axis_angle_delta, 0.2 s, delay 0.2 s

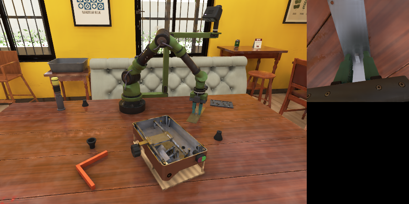R 120 390 18, 0 0 -100, 57 82 0, 26. Camera 1075 -5 535, -90 12 -42, 13 99 1

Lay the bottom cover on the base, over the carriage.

position: 0.0 -0.1 -0.4; rotation: 0.12 -0.84 0.53 0.1
